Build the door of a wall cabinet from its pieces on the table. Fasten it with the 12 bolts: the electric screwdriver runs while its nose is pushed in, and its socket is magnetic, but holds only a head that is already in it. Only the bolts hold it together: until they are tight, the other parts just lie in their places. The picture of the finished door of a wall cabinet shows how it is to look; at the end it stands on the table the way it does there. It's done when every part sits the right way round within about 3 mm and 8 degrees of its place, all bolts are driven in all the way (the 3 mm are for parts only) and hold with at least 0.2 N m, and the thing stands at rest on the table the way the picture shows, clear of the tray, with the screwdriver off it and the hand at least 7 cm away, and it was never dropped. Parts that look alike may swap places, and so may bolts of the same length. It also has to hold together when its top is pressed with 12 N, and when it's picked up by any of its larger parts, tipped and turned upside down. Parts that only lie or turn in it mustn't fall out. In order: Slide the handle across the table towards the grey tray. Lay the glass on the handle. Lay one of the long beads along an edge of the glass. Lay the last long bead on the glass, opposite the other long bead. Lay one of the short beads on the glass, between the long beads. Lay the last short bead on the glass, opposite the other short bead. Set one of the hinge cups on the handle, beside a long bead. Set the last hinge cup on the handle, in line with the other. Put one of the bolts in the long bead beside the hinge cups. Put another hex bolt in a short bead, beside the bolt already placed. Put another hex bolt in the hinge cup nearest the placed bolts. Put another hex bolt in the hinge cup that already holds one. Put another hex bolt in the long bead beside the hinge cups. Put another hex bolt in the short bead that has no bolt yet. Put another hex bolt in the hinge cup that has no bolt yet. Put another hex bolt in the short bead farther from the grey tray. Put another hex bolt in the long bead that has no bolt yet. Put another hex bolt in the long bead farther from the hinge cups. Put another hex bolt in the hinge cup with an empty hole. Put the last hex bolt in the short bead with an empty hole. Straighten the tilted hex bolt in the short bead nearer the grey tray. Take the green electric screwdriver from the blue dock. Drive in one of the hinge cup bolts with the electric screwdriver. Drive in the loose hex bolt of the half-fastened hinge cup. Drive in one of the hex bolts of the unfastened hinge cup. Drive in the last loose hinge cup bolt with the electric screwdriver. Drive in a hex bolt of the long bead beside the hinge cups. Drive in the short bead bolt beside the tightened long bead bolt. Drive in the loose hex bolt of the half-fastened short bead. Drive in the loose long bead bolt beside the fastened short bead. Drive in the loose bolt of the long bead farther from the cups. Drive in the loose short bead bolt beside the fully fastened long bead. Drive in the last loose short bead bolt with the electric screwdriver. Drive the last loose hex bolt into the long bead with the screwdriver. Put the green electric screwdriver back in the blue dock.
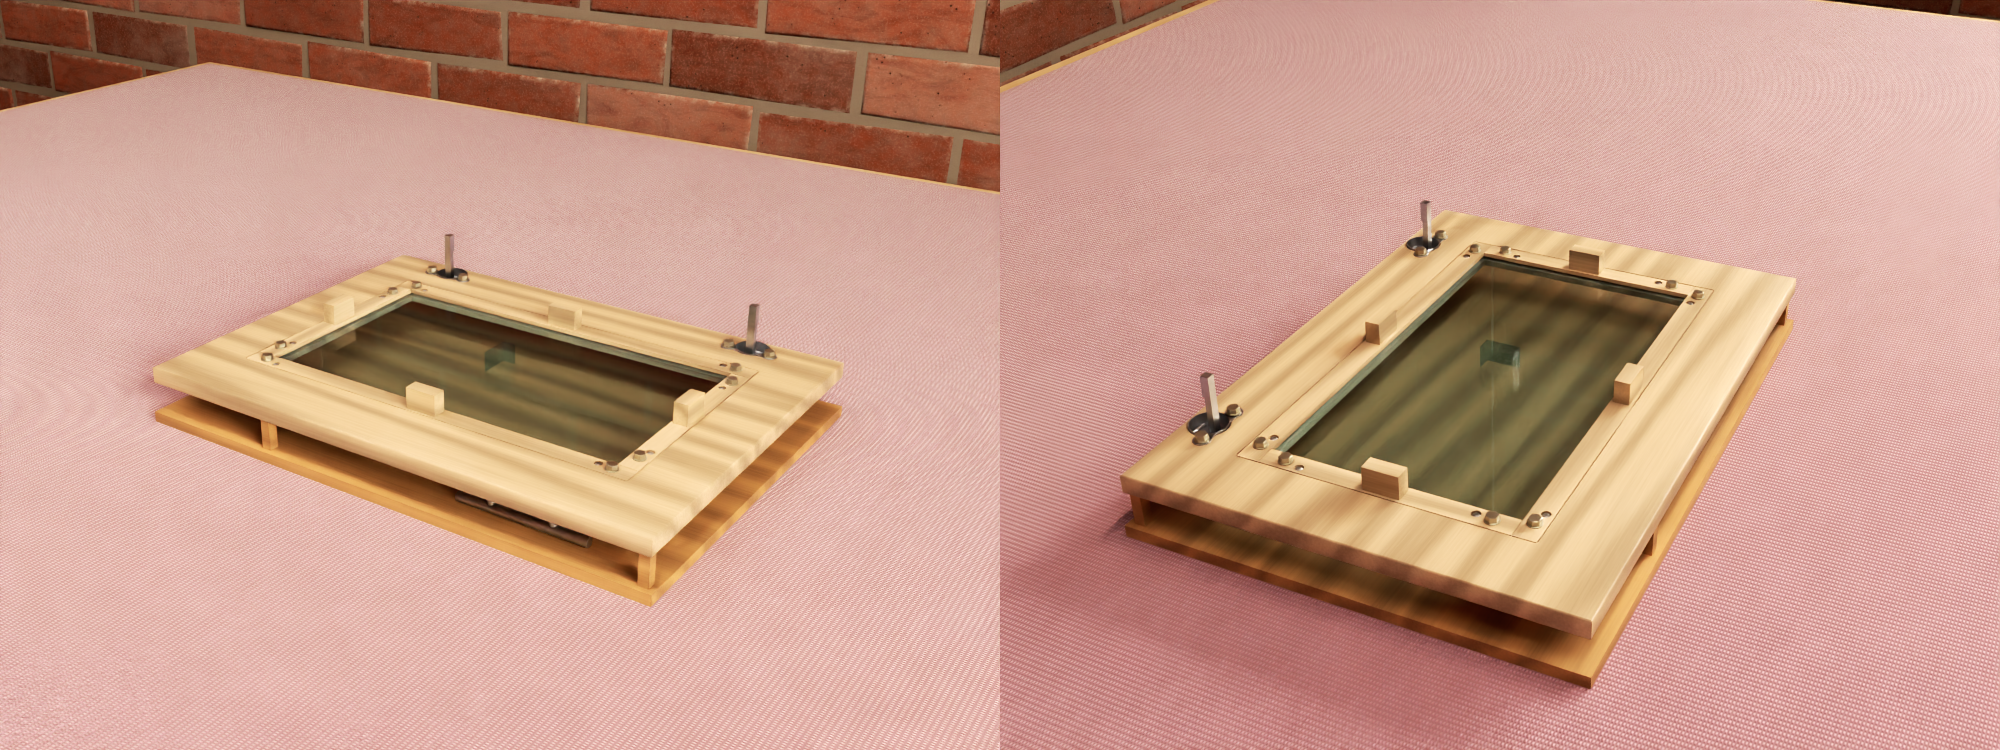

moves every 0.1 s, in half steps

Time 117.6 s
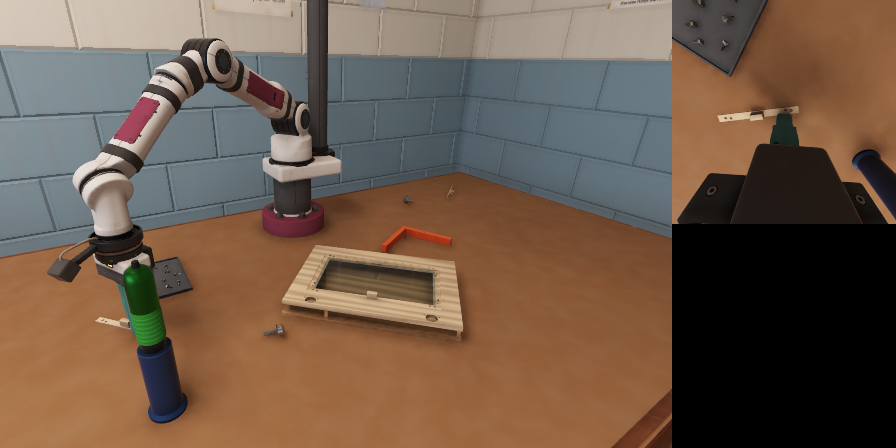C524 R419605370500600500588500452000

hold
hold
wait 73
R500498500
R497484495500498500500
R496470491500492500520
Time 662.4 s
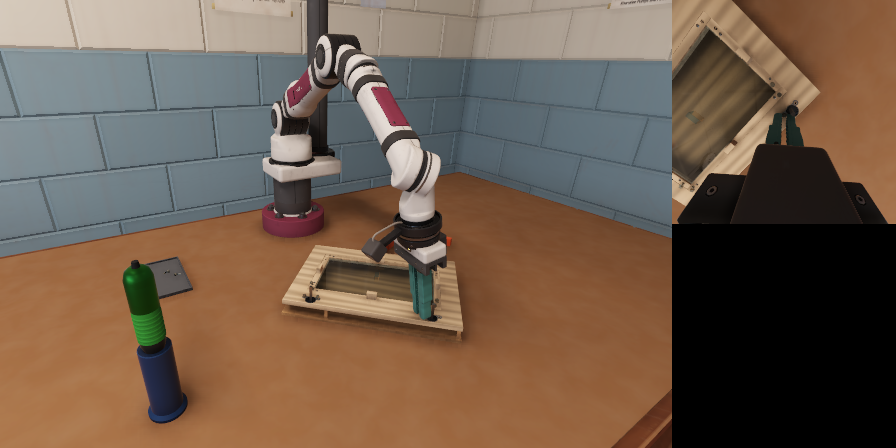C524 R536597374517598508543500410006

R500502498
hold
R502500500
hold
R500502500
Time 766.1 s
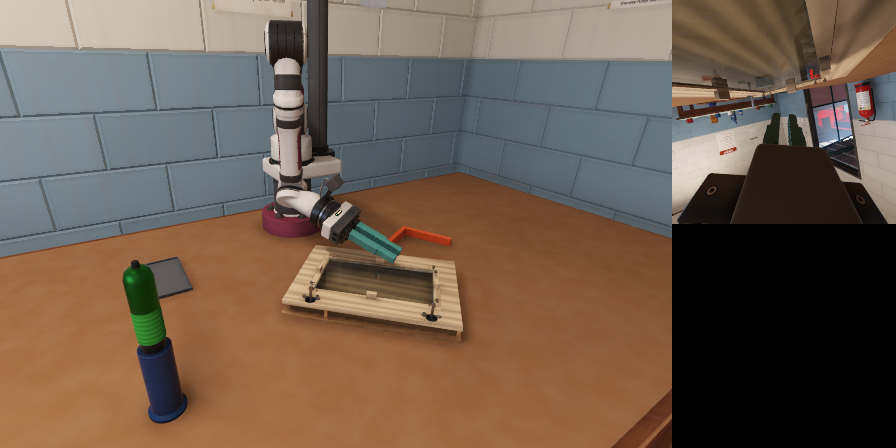C524 R529585401582532453556473579011

R404496461511502496500
R403498464508498502500
R403500468506496510500
R400500472504494517500
R397500475501492523500
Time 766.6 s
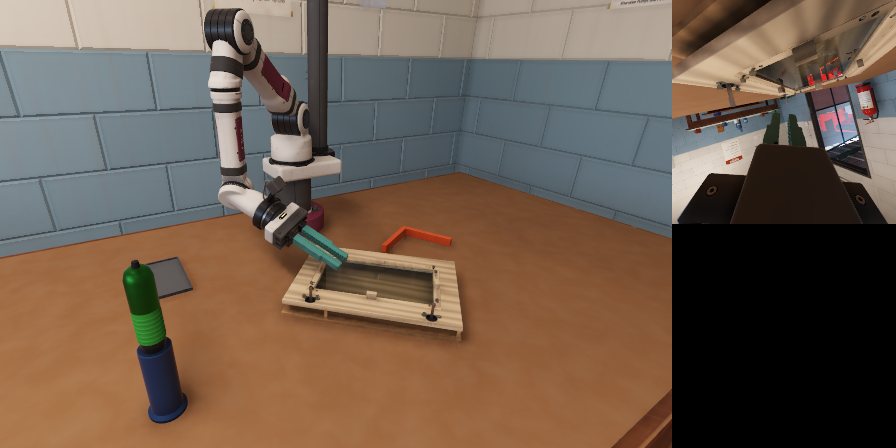C524 R500584392582539458555468577011

R396500479502490529500
R397504484503488533500
R396506488502488539500
R398508488503490544500
R399508494506492546500
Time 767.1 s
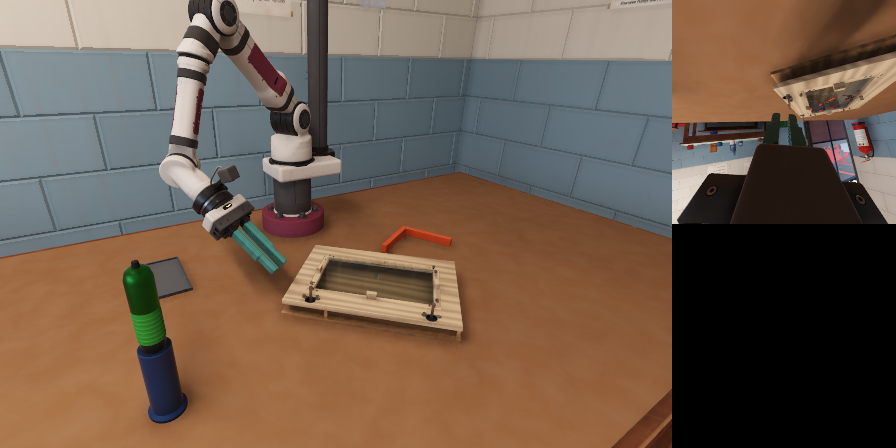C524 R472585389570563467554484582011

R398510500506492546500
R399512504508494547500
R400512509510496547500
R399514511510496547500
R399516513511498545500
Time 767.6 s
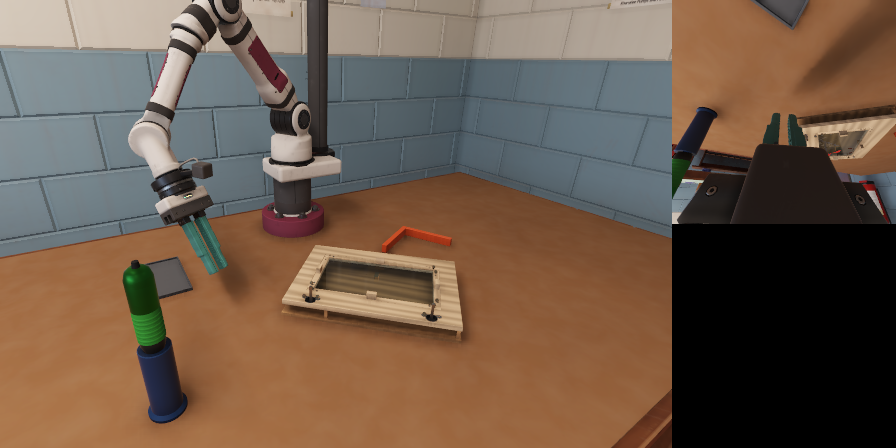C524 R445588391540588476553499585011

R400522517511500543500
R401524521509500541500
R404528526510502539500
R408530529510502537500
R418536529509502533500
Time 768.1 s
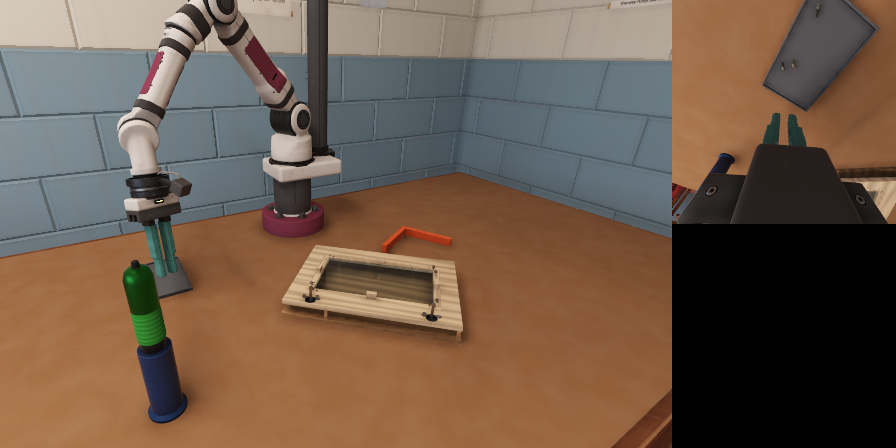C524 R421593397510598483553509584011

R428540527507502526500
R453540518504502517500
R478538507
R494530501503500505500
R498520500
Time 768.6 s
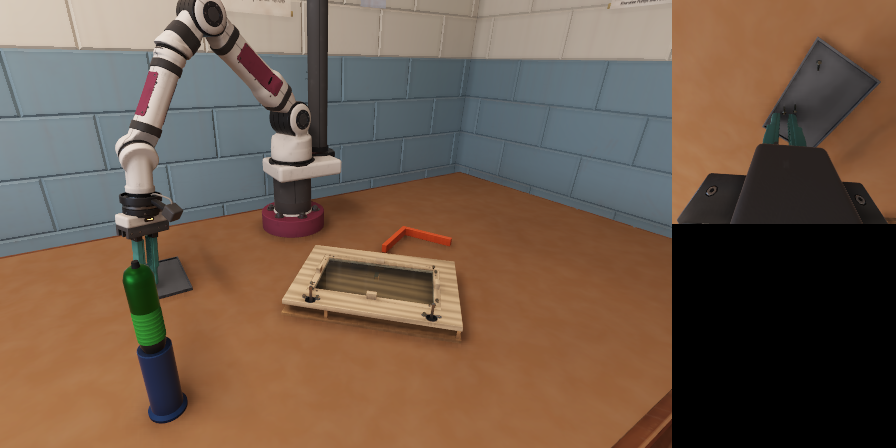C524 R408604402494599488552514584011

R500510500
hold
hold
hold
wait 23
R498500498
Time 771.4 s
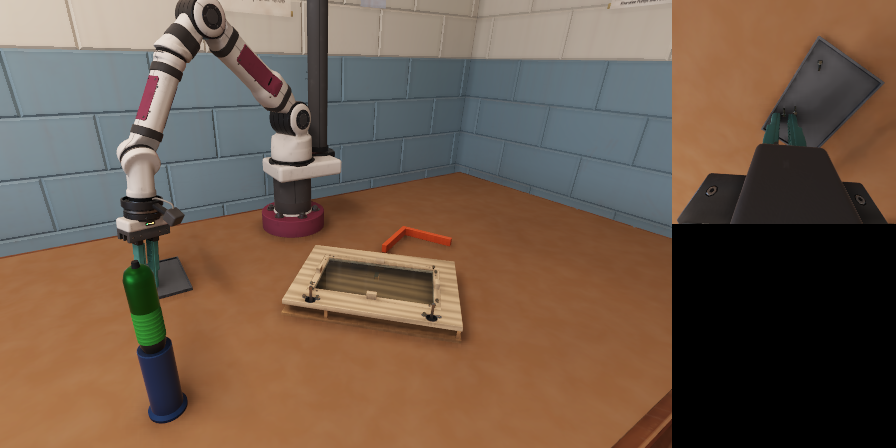C524 R408605402493599488552514584011

hold
R500502500
R502502500500500500489
R500500500
hold
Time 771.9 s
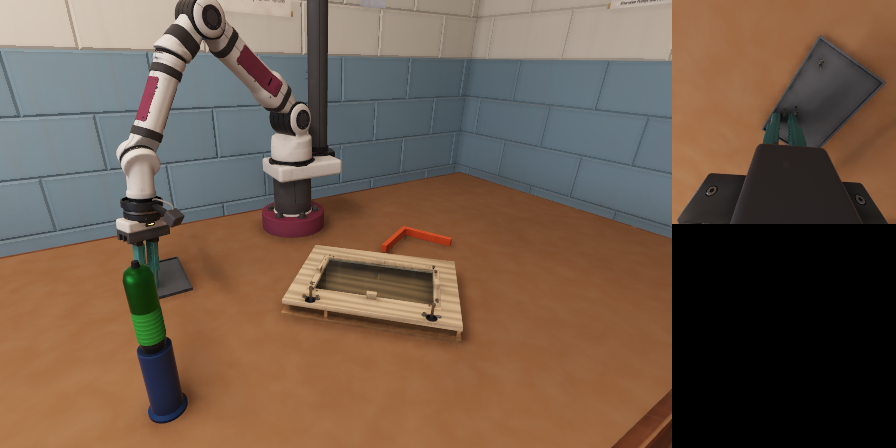C524 R408605402493599488552514584008

hold
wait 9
R500498500
R502484500
R508468500500498498500
R535462499504488493500
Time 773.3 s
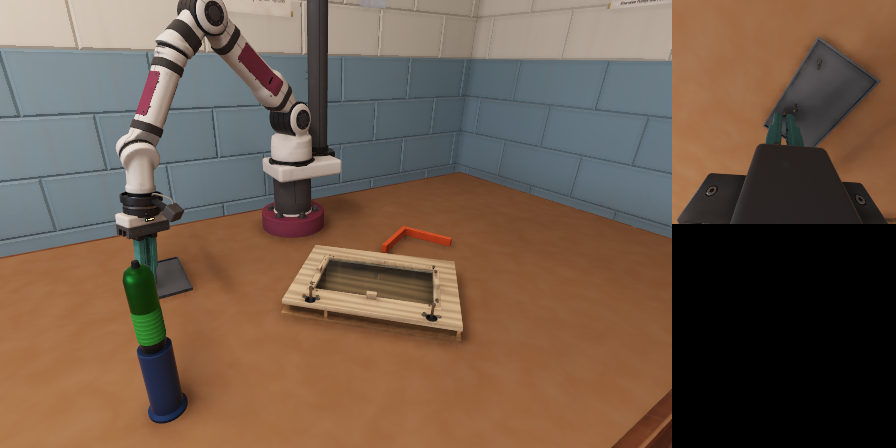C524 R408602402494599488552514584006

R564464498507476487500
R584470502508468481500
R595476506509462475500
R602482510510462472500
R606484513511462468500
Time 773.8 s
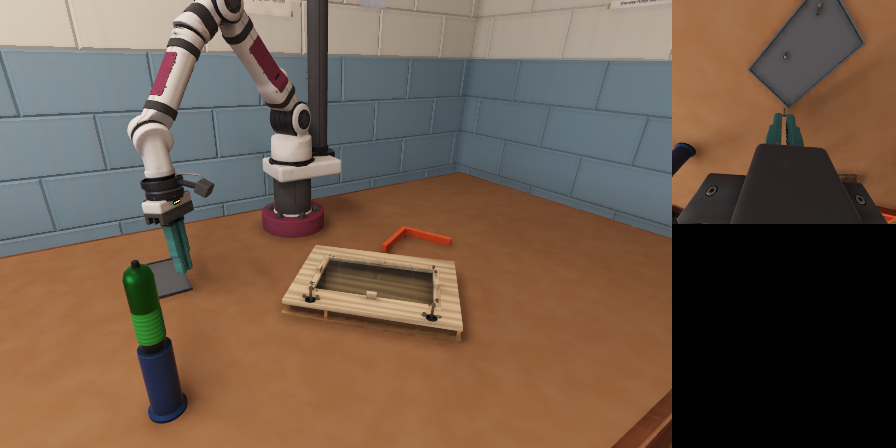C524 R427594402509599495530502595006

R605484517510462465500
R604484519506464462500
R603488525507466459500
R604490531508468455500
R603490535506470452500
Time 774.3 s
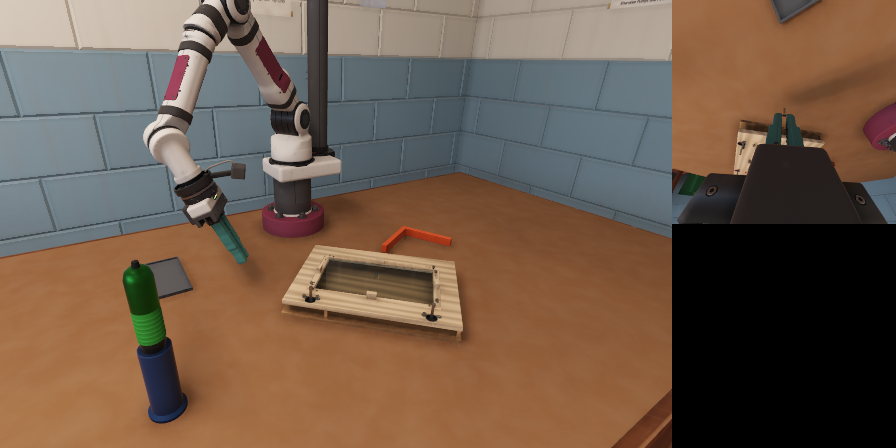C524 R457591408543590511493491599006

R601490536507474450500
R600492540508478444500
R595494543509482442500
R591496544511490441500
R585496543513496439500
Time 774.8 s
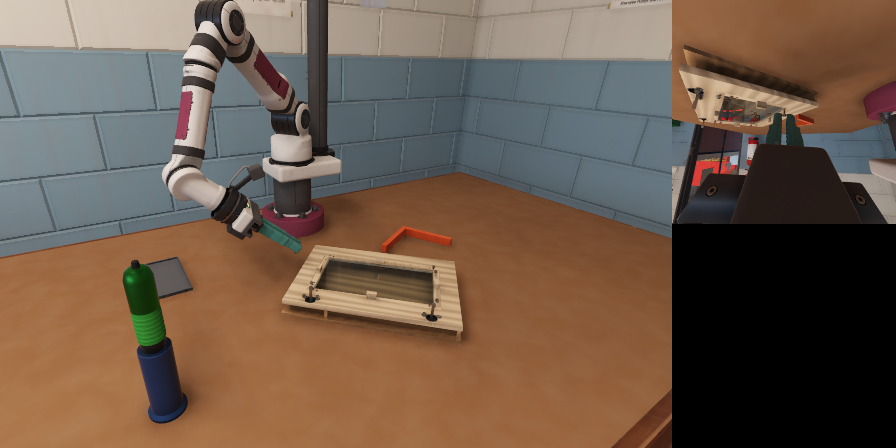C524 R483589418576559527471494596006

R573502541512500443500
R562508536513504452500
R542516525512506466500
R522524513506504481500
R507522506
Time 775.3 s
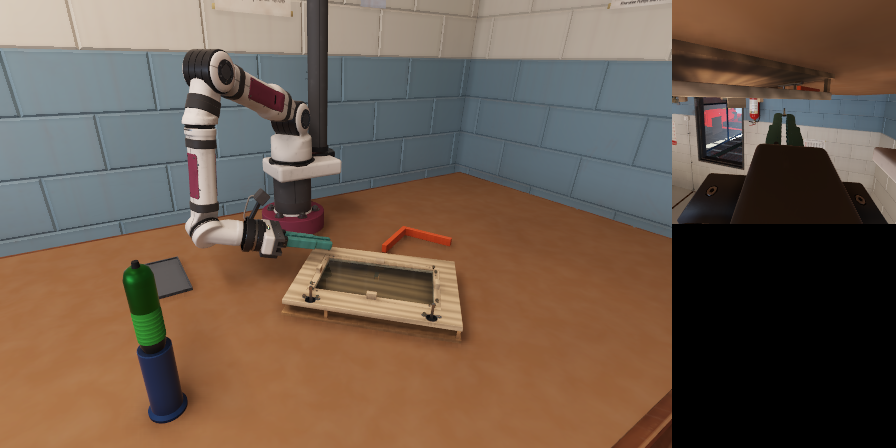C524 R497592425593524529471495596006

R502518502500502500500
hold
hold
hold
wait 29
R498502500
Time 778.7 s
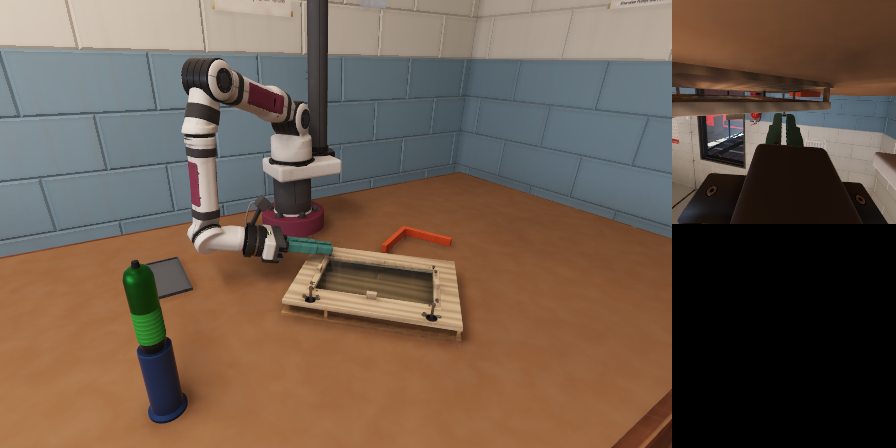C524 R497594426593524528472495596006

R498504500
R500506500
R500506500
hold
hold
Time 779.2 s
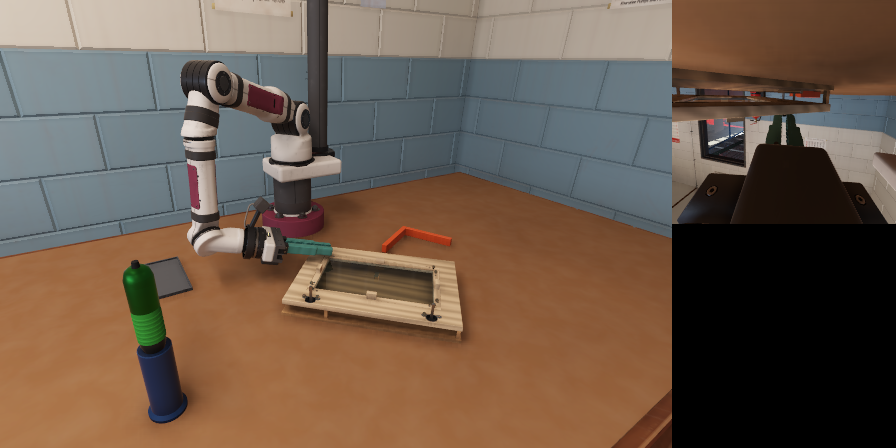C524 R497595426593523528472495596006

hold
hold
hold
hold
hold
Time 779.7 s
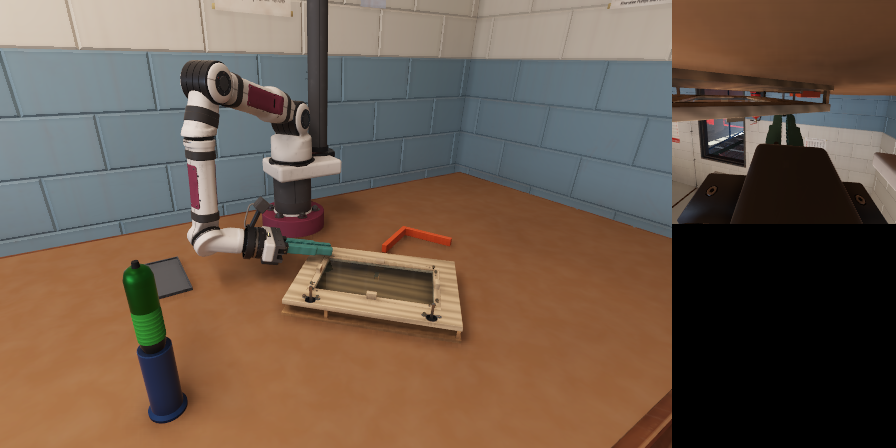C524 R497595426593523528472495596006

R500500500
R502498500
R502498498
R500500498
R498504500
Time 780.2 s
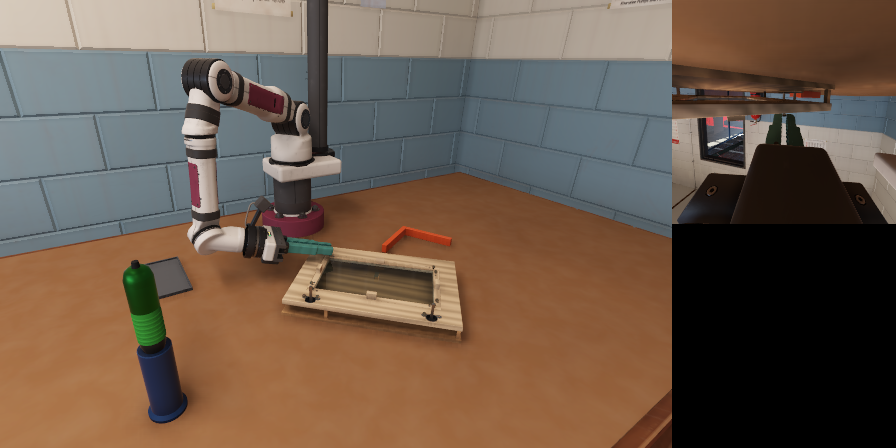C524 R497595425593524528472495596006

hold
R500504500
hold
hold
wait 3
R500502500
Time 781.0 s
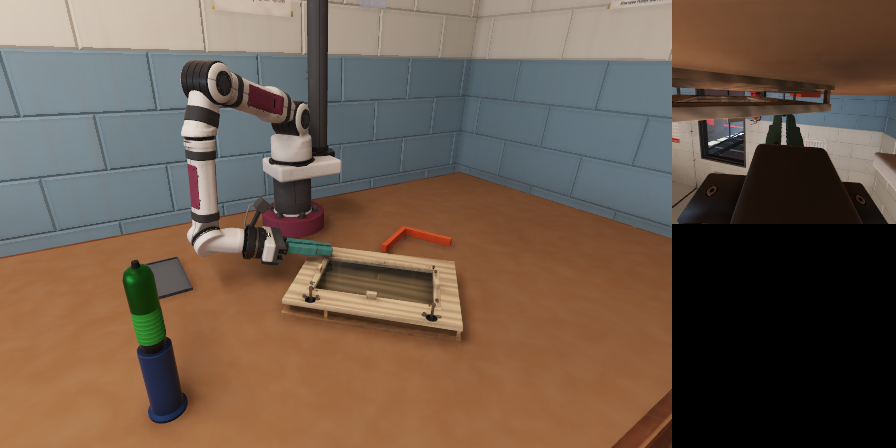C524 R497595425593524528472495596006

R500498502
hold
hold
R500502500
R500504500
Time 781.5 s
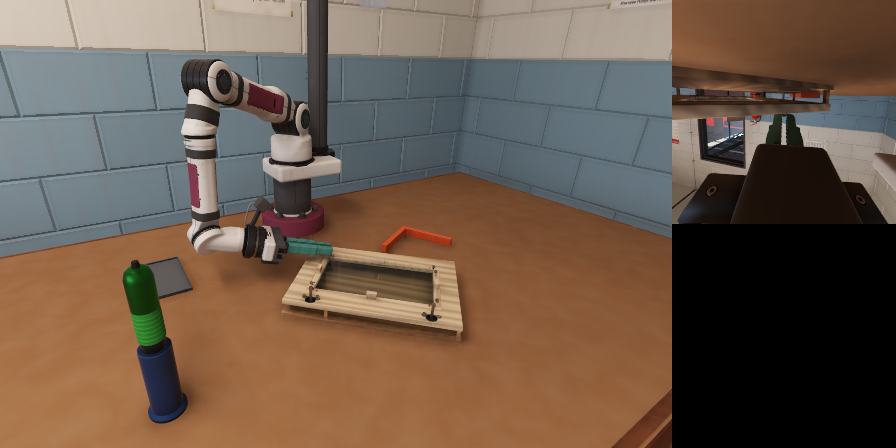C524 R497595426593524528472495596006

hold
hold
hold
hold
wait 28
R498500500
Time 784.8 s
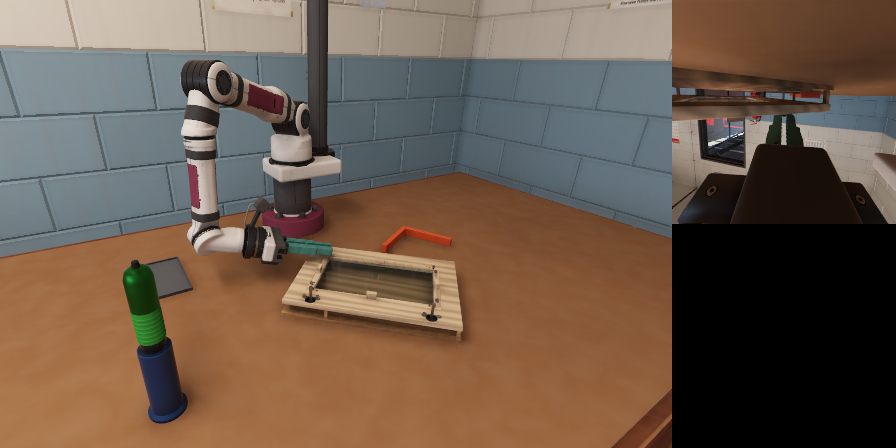C524 R497595426593524528472495596006

R498498500
hold
R500498500
R500500500
R500504500
hold
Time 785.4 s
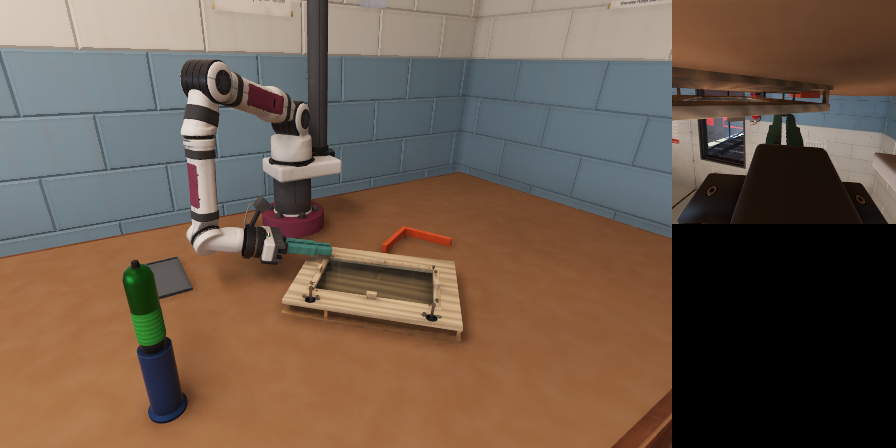C524 R496595426593524528472495596006

hold
hold
hold
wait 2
R502502500
R504500501
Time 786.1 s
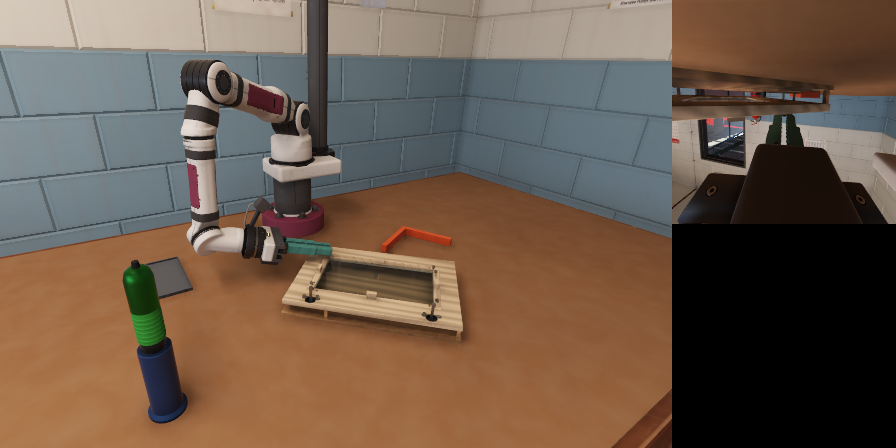C524 R497595426593524528472495596006

R506498501
hold
R500500500
R498504500
hold
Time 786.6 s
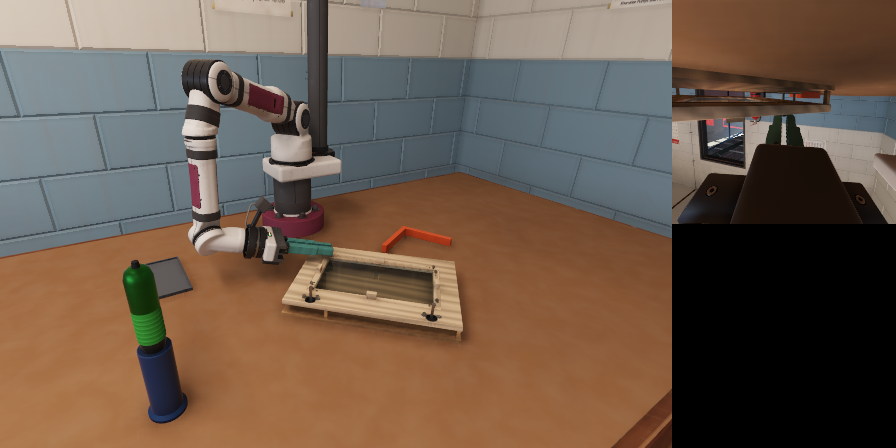C524 R497595426593524528472495596006

R500502502
hold
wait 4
R500502498
R502504498
R502504498
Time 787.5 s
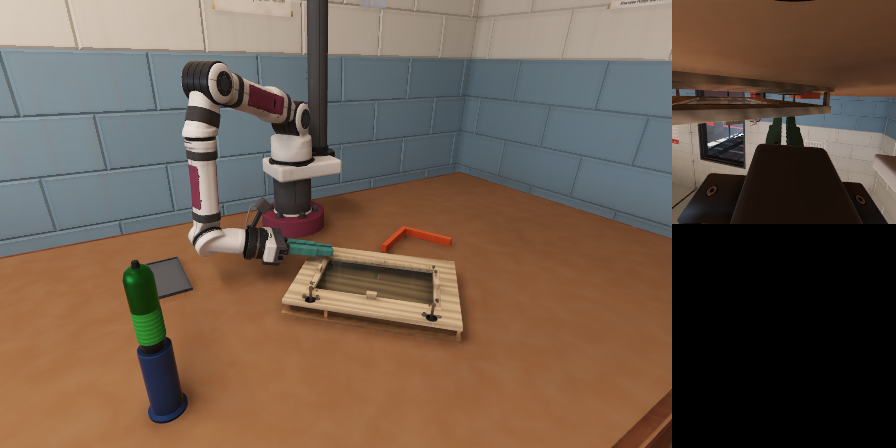C524 R497595426593524528472495596006

R500504500
R500504500
R500502502
hold
R498502500
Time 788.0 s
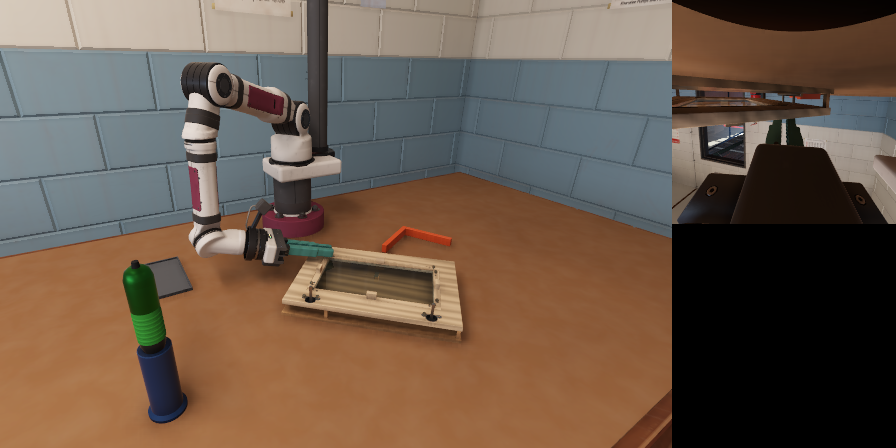C524 R497596426593524528472495596006

R500502498
hold
hold
R502502500500500500500
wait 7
R502502498
hold
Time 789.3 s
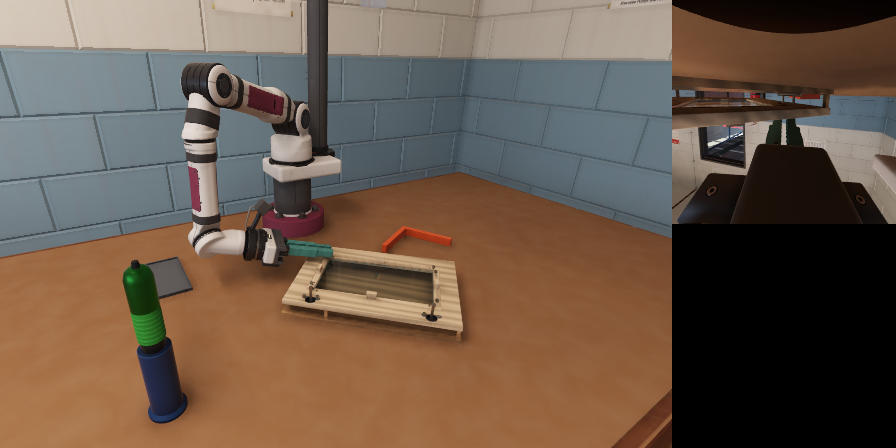C524 R497596426593524529472495596006

hold
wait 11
R502502498500500500514
R502502498500500500505
hold
hold
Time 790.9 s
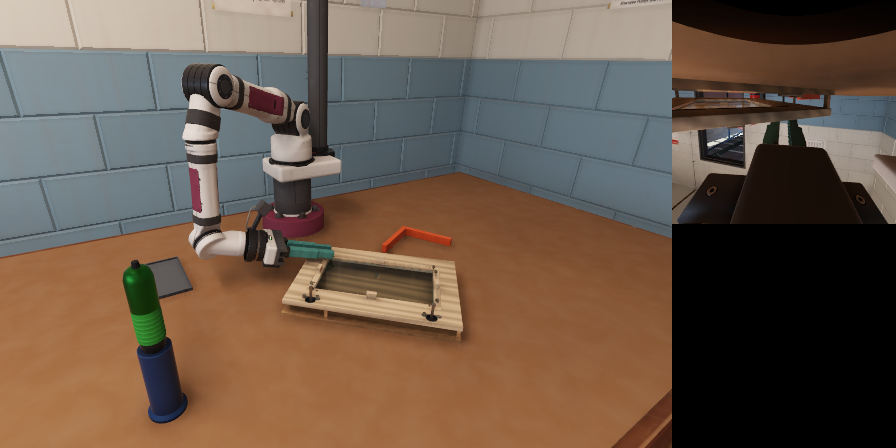C524 R497596426593524529471495596011

hold
hold
hold
hold
hold
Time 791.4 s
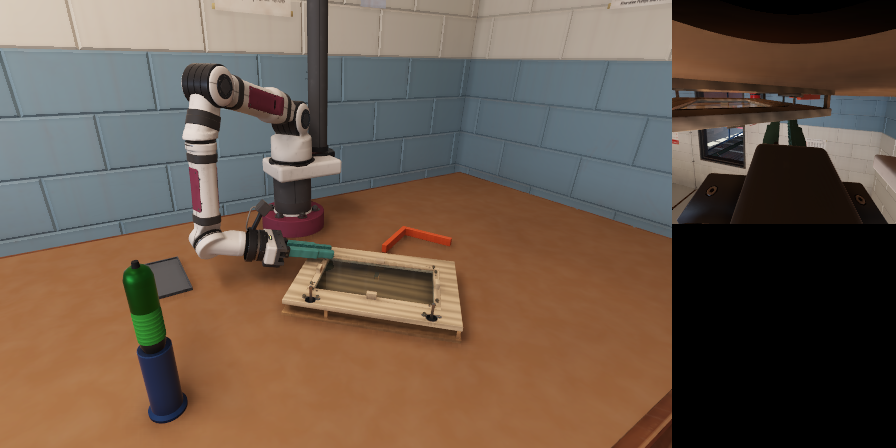C524 R497596426593524529472495596011

hold
hold
hold
hold
hold
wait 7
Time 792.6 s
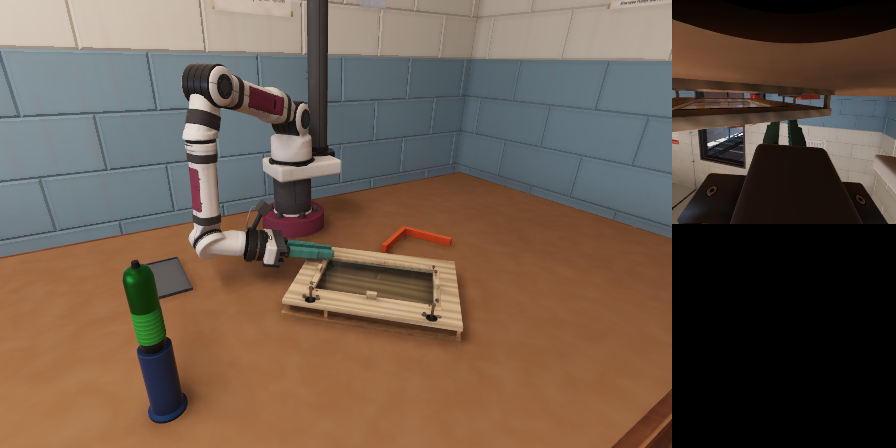C524 R497596425593524529472495596011

hold
hold
hold
hold
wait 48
R500488500498500502500
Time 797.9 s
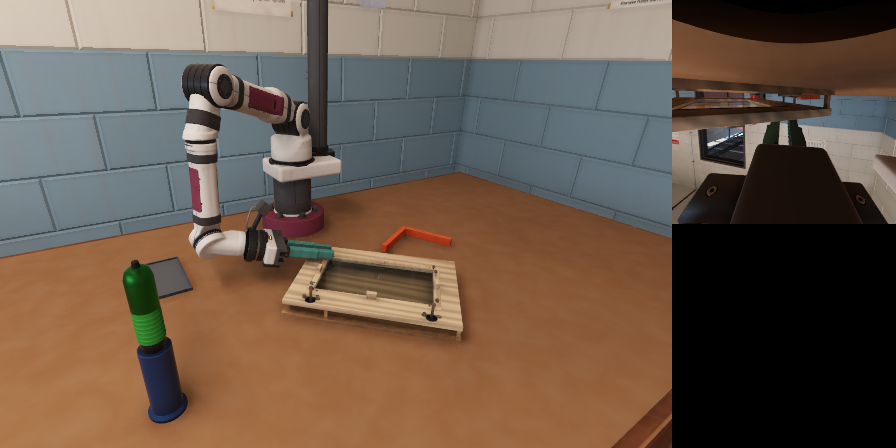C524 R497596425593524529472495596011

R498472500496498501500
R489466494487488503500
R479472485476474509513
R469480481466464513500
R463484480462458514500
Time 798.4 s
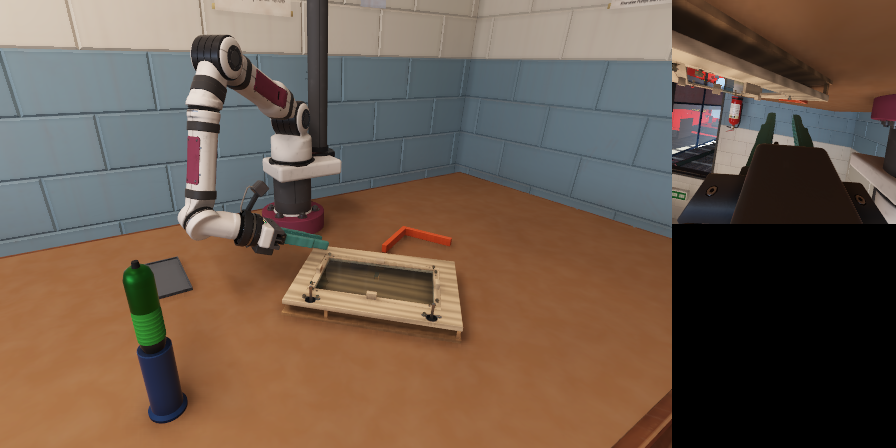C524 R492589422583538540453511588024

R459488481462454516500
R456492478464452517500
R454496478468450517500
R450496477469450520500
R447498478473448521500
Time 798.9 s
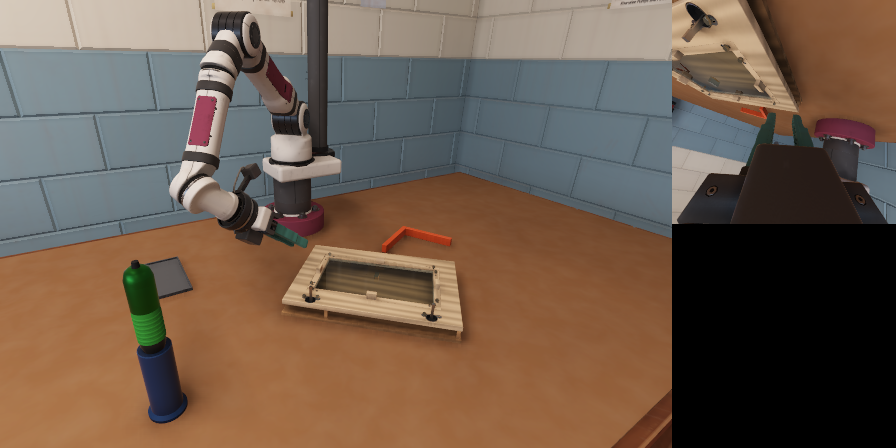C524 R479587416552565555418522552024

R444498477475446521500
R439500478479446522500
R436498476483444523500
R431500477489442522500
R427500478493442523500
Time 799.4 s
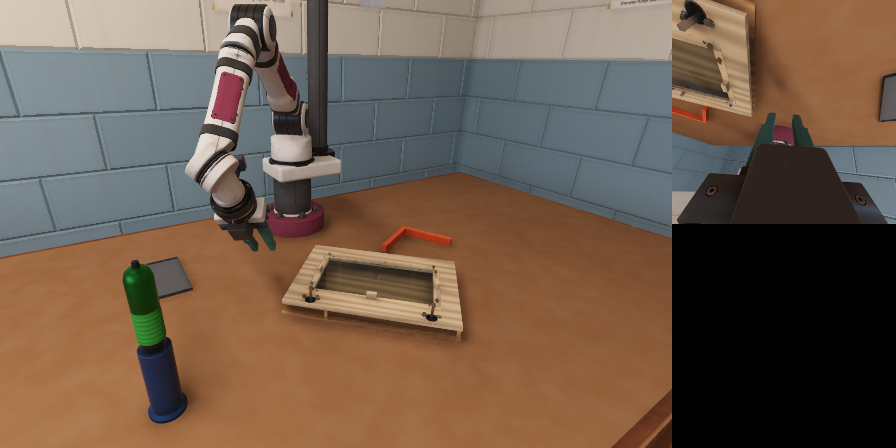C524 R462586410508580559400509502024

R422500481496442526500
R422500483502442527500
R419502484509442526500
R415504487513444525500
R412506489517444526500
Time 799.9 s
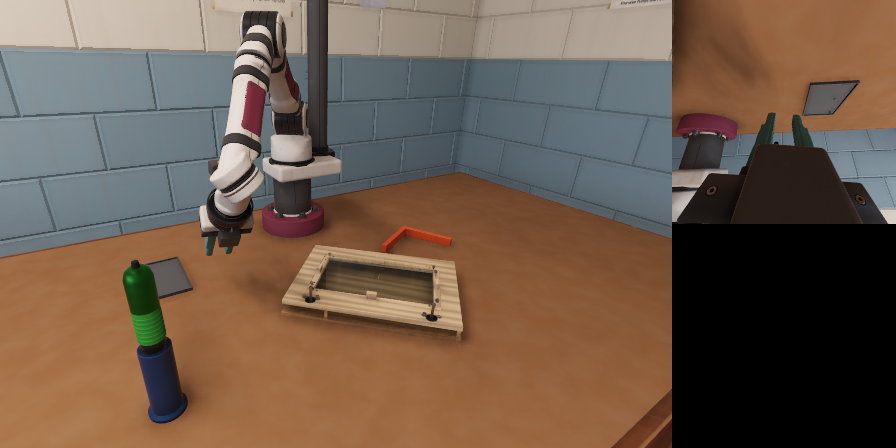C524 R443586406465575556410491457024

R410506492523444526500
R409506494527446524500
R407508496532450523500
R412510499532454521500
R422514501531460517500
